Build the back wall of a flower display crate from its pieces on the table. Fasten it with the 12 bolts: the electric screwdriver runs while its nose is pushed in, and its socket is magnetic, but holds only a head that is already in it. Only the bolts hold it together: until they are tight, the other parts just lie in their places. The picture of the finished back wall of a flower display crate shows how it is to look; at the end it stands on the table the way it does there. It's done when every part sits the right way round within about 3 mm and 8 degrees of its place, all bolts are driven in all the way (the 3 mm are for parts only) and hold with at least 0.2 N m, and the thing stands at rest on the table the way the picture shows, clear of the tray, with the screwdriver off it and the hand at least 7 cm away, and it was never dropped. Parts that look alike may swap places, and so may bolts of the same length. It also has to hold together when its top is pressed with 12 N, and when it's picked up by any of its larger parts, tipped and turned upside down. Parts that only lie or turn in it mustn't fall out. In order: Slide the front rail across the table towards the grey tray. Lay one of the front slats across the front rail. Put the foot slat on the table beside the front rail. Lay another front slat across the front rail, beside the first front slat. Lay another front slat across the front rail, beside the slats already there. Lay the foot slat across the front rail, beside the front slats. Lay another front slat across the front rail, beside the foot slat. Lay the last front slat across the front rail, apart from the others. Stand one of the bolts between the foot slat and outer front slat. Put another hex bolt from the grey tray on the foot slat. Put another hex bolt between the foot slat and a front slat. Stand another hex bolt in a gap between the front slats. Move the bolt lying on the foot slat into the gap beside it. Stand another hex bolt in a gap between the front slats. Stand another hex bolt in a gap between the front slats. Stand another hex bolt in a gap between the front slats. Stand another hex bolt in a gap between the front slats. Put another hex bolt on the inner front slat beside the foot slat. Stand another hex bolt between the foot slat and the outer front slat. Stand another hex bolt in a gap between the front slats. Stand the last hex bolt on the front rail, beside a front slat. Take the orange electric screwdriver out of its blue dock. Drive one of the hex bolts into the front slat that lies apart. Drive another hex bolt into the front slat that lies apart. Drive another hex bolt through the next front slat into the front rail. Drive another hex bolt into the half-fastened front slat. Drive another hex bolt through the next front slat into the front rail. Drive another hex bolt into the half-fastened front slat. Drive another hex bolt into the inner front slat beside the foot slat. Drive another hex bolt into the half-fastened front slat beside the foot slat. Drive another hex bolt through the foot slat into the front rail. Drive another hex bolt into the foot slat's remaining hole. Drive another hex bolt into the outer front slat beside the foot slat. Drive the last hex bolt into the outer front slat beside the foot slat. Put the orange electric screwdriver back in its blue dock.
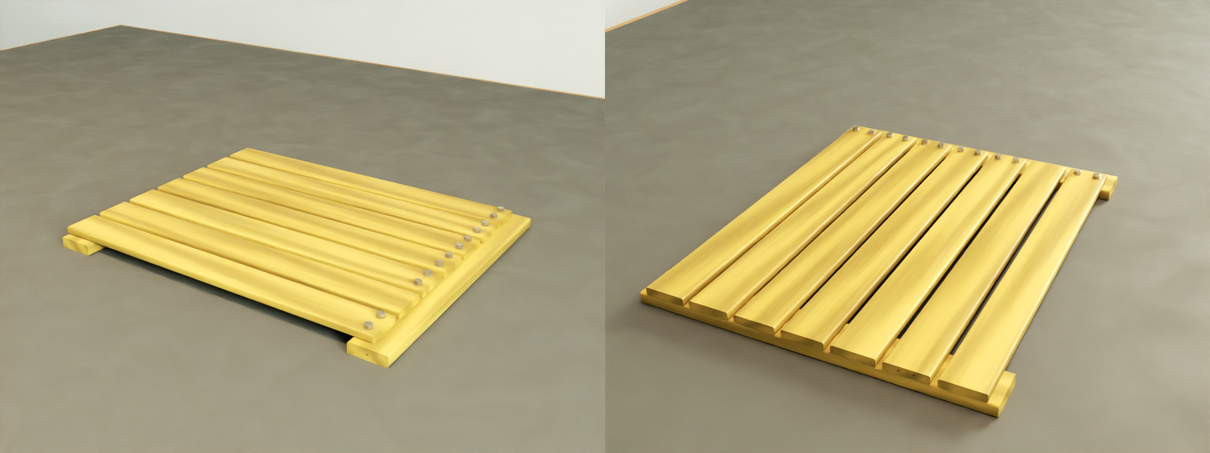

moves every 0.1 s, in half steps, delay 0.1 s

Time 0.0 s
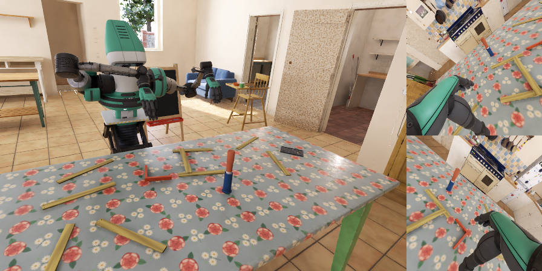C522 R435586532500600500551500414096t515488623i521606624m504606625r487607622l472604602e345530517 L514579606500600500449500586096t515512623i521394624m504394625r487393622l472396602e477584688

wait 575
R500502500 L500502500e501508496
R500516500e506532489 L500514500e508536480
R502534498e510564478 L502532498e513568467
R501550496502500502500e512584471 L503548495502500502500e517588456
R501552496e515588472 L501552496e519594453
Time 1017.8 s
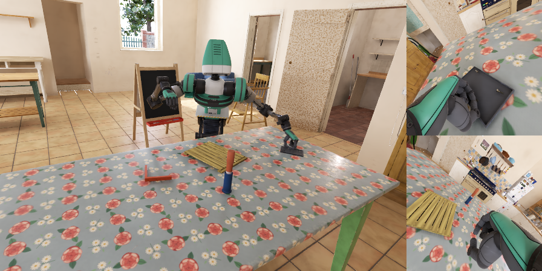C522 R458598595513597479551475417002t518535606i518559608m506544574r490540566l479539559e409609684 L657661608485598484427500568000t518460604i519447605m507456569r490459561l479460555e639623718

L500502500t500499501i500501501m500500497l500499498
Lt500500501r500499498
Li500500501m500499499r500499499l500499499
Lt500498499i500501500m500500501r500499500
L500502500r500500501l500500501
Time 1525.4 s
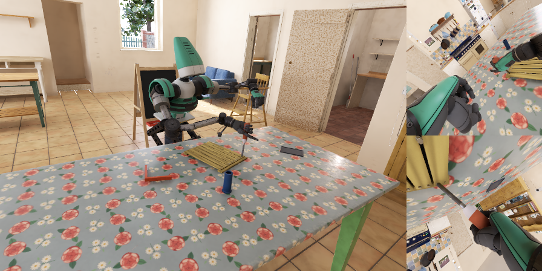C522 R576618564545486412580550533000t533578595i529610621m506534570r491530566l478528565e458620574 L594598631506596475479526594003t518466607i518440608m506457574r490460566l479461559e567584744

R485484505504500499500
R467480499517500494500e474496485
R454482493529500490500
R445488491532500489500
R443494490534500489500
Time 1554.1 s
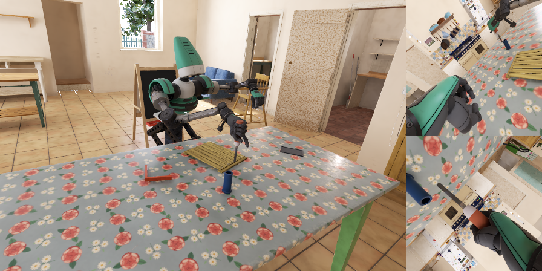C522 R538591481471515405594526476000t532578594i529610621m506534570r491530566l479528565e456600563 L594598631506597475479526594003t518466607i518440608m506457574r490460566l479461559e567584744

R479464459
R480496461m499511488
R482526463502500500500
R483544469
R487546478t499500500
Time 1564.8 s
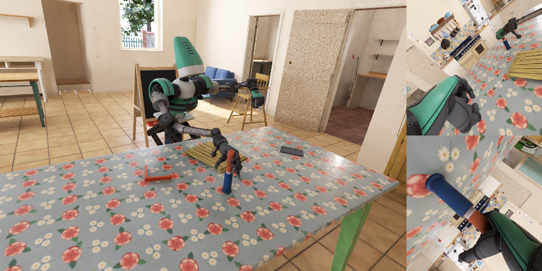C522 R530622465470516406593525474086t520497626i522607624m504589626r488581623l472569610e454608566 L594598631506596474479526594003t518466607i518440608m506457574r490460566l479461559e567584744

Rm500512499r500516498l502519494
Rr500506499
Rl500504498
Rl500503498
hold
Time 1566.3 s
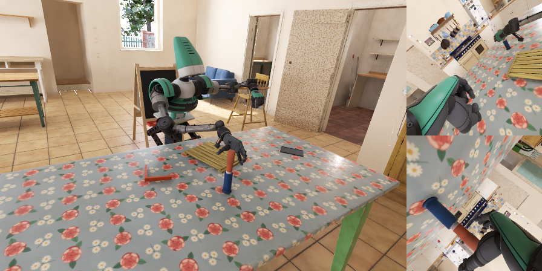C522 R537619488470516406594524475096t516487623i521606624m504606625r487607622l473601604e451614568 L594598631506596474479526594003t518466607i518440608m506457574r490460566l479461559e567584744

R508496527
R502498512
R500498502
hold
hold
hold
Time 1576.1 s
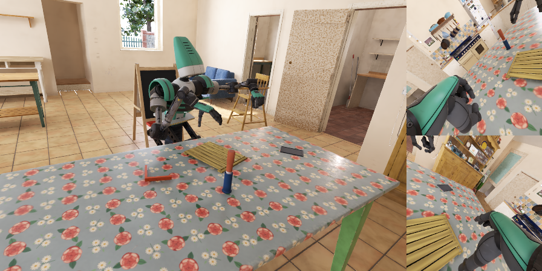C522 R512599544525597497596475487096t515487623i521606624m504606625r487607622l472603603e437627572 L594598631506596474479526594003t518466607i518440608m506457574r490460566l479461559e567584744

done
